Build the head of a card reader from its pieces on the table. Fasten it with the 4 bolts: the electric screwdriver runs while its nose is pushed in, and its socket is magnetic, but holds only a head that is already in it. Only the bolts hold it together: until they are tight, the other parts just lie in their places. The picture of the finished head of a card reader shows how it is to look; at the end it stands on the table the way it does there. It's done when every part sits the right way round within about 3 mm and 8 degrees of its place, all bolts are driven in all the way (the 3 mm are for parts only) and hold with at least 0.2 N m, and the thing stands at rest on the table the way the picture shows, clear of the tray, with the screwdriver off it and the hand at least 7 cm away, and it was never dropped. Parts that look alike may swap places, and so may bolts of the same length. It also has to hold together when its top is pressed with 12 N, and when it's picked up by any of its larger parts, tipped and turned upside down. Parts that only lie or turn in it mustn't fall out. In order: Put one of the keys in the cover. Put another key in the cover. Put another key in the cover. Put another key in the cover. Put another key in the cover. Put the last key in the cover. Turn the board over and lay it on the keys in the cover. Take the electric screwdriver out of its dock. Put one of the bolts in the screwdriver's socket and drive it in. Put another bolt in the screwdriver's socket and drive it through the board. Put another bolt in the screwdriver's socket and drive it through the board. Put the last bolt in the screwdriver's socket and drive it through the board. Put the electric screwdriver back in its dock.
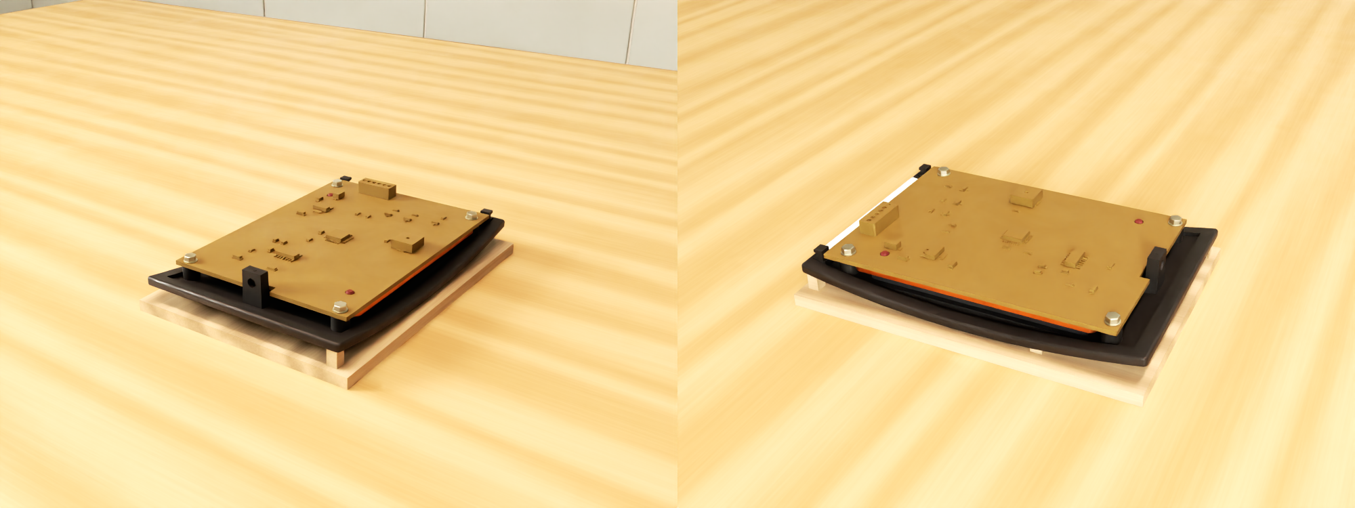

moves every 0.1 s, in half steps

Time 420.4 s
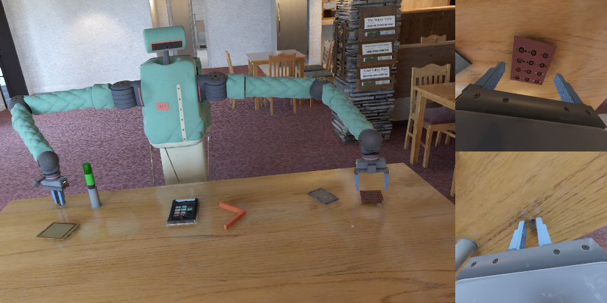C523 R292703622500600500406500534021e224607720 L639695587505599489596492474100e614614715

hold
hold
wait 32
R499500502
R499502504500500500495
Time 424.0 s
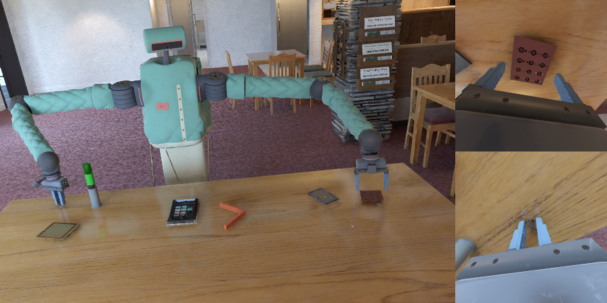C523 R292703623500600500406500534021e224607720 L639695587505599489596492474100e614614715

R499504504
hold
R499498502500500500495
hold
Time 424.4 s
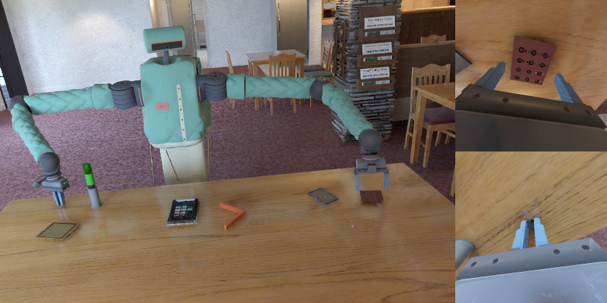C523 R293704623500600500406499534014e224607720 L639695587505599489596492474100e614614715

R498498501500500500496
hold
R499500502500500500496
R499498502498500499505
hold
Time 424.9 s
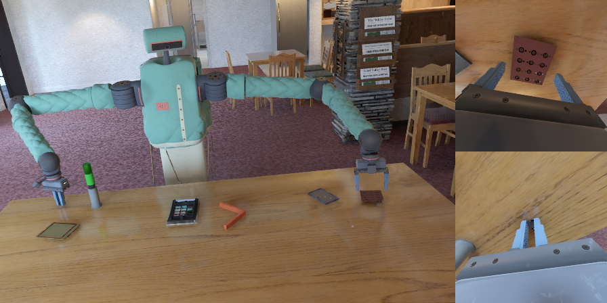C523 R293704623499600500406500534013e224607720 L639695587505599489596492474100e614614715

R498498501
hold
hold
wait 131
R500492500
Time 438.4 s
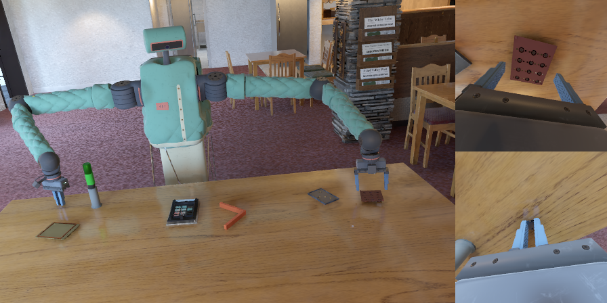C523 R293704623500600500406500534013e224607720 L639695587505599489596492474100e614614715

R501484498500502500500
R500462487500506500500
R502440471501510498500
R509424457501514498500
